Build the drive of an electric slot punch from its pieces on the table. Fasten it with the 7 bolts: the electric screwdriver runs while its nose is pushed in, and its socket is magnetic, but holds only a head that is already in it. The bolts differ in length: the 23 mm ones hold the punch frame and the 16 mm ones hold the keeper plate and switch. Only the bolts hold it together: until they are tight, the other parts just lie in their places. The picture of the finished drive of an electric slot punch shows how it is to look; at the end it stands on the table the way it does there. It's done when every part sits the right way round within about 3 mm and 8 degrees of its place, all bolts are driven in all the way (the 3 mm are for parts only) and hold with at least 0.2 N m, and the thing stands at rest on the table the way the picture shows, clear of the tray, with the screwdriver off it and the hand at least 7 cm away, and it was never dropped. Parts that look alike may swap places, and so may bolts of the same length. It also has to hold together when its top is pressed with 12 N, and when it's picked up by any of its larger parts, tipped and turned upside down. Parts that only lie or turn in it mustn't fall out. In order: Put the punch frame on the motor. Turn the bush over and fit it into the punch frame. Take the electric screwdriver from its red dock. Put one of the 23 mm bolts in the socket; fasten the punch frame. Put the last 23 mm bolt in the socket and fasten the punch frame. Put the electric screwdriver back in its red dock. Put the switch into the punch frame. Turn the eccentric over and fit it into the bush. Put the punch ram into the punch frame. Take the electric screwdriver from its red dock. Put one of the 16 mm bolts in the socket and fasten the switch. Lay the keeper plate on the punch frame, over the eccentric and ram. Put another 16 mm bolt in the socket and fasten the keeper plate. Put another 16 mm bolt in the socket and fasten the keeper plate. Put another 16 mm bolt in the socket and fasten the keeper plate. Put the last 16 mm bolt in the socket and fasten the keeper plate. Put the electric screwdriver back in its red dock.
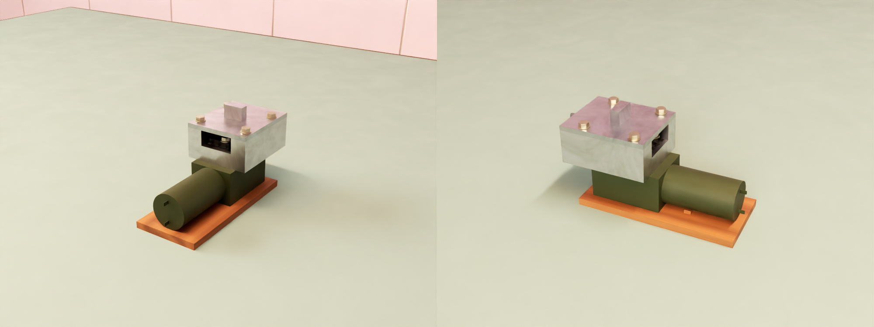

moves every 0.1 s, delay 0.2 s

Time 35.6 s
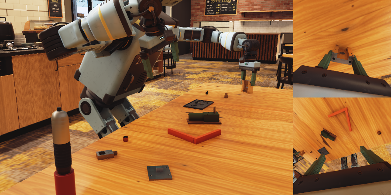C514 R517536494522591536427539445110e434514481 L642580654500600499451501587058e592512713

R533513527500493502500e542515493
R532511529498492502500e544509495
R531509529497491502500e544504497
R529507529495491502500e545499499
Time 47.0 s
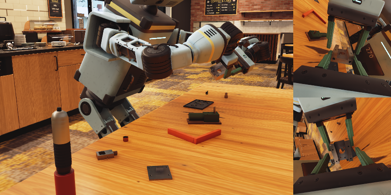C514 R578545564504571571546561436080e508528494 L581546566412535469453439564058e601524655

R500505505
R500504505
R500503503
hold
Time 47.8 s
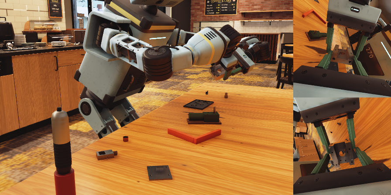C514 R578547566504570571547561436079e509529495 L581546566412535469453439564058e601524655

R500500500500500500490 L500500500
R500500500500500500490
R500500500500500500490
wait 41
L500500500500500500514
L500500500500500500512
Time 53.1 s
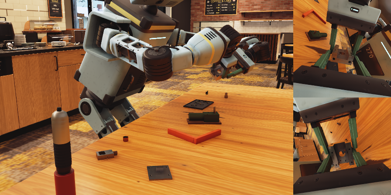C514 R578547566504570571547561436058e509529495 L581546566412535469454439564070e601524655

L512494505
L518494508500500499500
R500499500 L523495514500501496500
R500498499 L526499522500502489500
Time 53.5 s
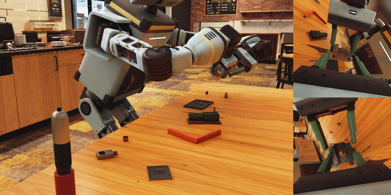C514 R578547566504570571547561436058e509529495 L585544568412535469453439564070e602523655

R499496495 L524505533500504479500e506478526
R497498489497502502500 L521511543500506472500
R494508478489506505500 L522514549501508469500
R491520467481509508500 L524514551502509468500
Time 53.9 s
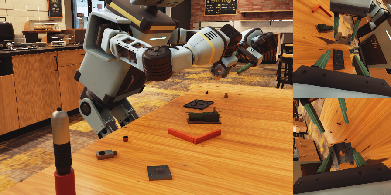C514 R578547564504572570545561435058e508529494 L596546582424559474441455567070e604514666

R488529458476512510500e489483489 L523513550503510468500e497478541
R487531453474514510500 L523512548505511468500
R488531450473516508500 L524510547506512468500
R488529452473516506500 L524509545507512471500
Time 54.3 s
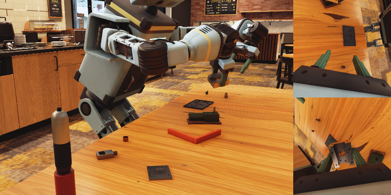C514 R574556549503589546527543414058e505524491 L606551602453587483436480574070e603507680

R488525457476515504500 L520508540507510475500
R489520466481512503500e494493496 L515507532506508480500
R493512479487507502500 L510504520504505488500
R497506490493504501500 L505503511502503494500
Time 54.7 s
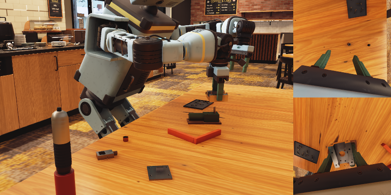C514 R567570528501600506501506400058e500519487 L616556622495600497446499584070e599502698

hold
L500500501
R500499500 L500499500501500500500
hold
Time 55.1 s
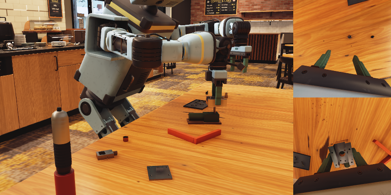C514 R567572525500600500497500400058e500519487 L618556624500600499448501585070e598502700

hold
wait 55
R499501500
R498502499500499500500
R497506499
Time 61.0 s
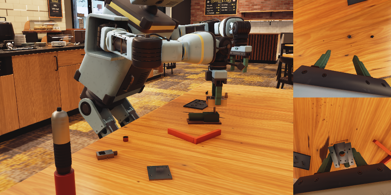C514 R567571525500600500497500400058e499519487 L618556624500600500448500585070e599502699

R497510499500499500500
R497513499
R498514500
R500513500
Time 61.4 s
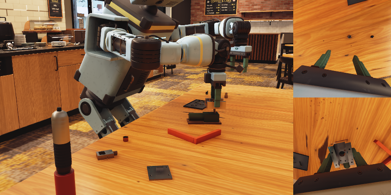C514 R565575525500600500499500400058e498521486 L618556624500600500448500585070e599502699

R500510500
R500505501
hold
hold
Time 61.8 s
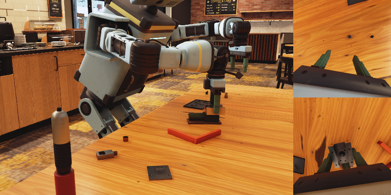C514 R565580525501600500499500400058e498523487 L618556624500600500448500585070e599502699

R498500500
hold
R499500500
hold
hold
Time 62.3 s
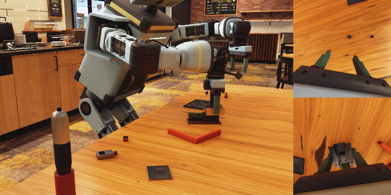C514 R565580525501600500499500400058e498523486 L618556624500600500448500585070e599502699

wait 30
R499500500500500500514
R499500500500500500512
R500500500
hold
hold
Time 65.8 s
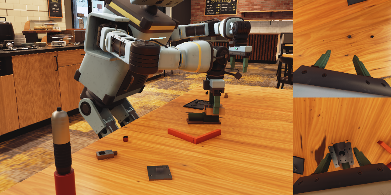C514 R565580525501600500499500400070e498523486 L618556624500600500448500585070e599502699

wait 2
R500499500
R500497500
R500492499
R500488498
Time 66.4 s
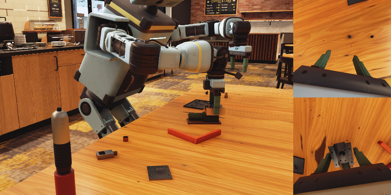C514 R565580525501600500499500400070e498523486 L618556624500600500448500585070e599502699

R500483499
R500478500
R492482496501496499500
R479491490504491498470
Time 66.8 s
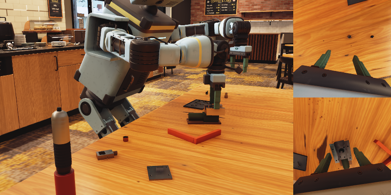C514 R565574524501600500499500400070e498521486 L618556624500600500448500585070e599502699

R467500484506486497500e457498482
R460508480507483495500
R456510479507482494500
R454509479507482494500
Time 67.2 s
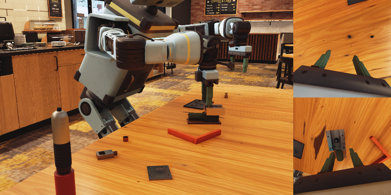C514 R554571519504600507515506401040e487519481 L618556624500600500448500585070e599502699

R455509478506482494500
R456509477506481493500
R457509477506481492500
R456508477506482491500
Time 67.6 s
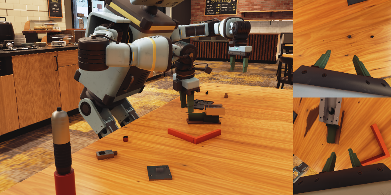C514 R532576509511597520546513412040e451518477 L618556624500600500448500585070e599502699

R455509477505482491500
R455510477505482491500
R456511476505482490500
R455511475504482489500
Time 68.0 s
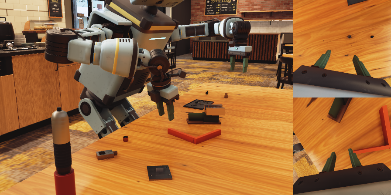C514 R514579500517594530567512427040e432513481 L618556624500600500448500585070e599502699

R459510478504484490500e471489516
R465507482503487491500 Le500497500
R476505487502490493500
R486503493501494496500
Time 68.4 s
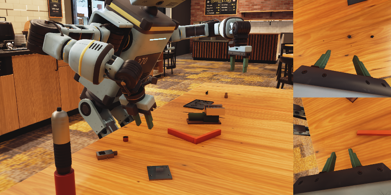C514 R494584489523588542585503448040e415506490 L618556625500600500448500585070e599502699

R493502498 L500502500
R498500499
hold
hold
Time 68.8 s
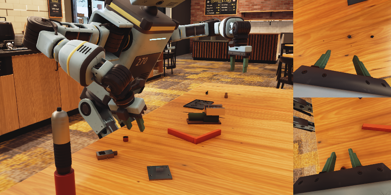C514 R490585487524586544588500452040e413504491 L618556624500600500448500585070e599501699

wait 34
R499500499499500500494
R498501497496500501500e497502502
R494502493491500505500
R490502487484500509500
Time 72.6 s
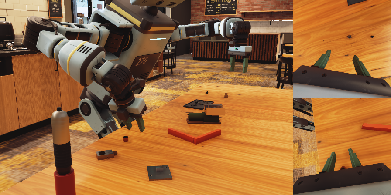C514 R490585487523587543588500452034e412505492 L618556624500600500448500585070e599502699

R486503483478500512500
R483503480475500514500
R486504481477500512500
R492508489486500507500
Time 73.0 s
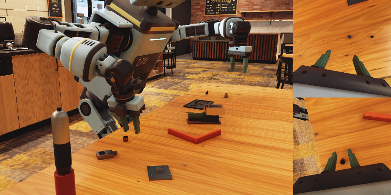C514 R485586481509598518588500453034e411503493 L618556624500600500448500585070e599502699

R497509496494499503500
R499506499
R499503500500500500466
hold
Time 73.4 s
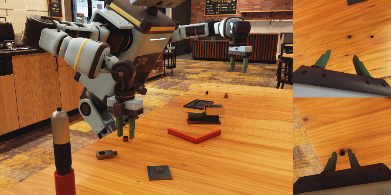C514 R481589477500600500588500453034e413503492 L618556624500600500448500585070e599502699

hold
hold
hold
hold
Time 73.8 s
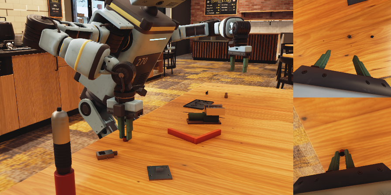C514 R481589477500600500588500453017e413503492 L618556624500600500448500585070e599502699

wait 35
R500498500 L499499498499499501464
R500496499 L498499495497497502500
R501490499 L496497487492493504500
R501482500 L492493477487488508500
R509477506503498498500e497502502 L489489469482483513500
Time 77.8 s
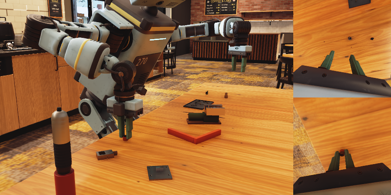C514 R481587477500600500588500453017e412502492 L617556621497600494443503582034e599502700

R523478517509494495500 L488486462479479517500
R534481526513491492500 L487483457478477521500
R541484532516490490500 L486481455478478525500e501511499
R544485536517489489500 L485479454478480527500
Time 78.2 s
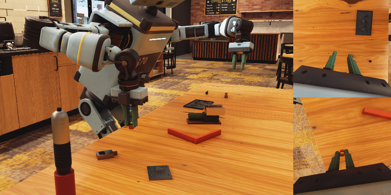C514 R490578483507599512592499460017e413504491 L611549606479590462420507560034e599506700

R544485537517488487500 L486478455479481529500
R544484537517489486500 L486479456480483531500
R545483536516490486500 L488480457482485532500
R546484534515490485500 L488482460484488531500
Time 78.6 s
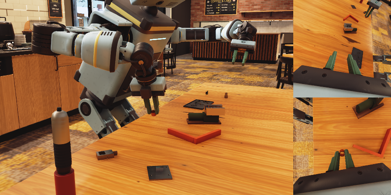C514 R510571499520590538596489475017e423509485 L604540586461560430408482536034e600513697

R545486534515491484500 L488484464486491527500e502522485
R544485534515492483500 L488490469490495519500
R544483533515492483500e531511492 L489498476495498509500
R544482531514492482500 L492503484
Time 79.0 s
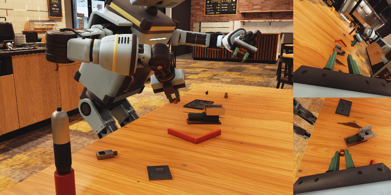C514 R528565512531575558595474484017e432514481 L600533572454530416416454529034e601521692

R543483531514493482500 L496502491
R542485532514494482500 L498503497
R543486532514495481500e535522499
R543485532513496481500
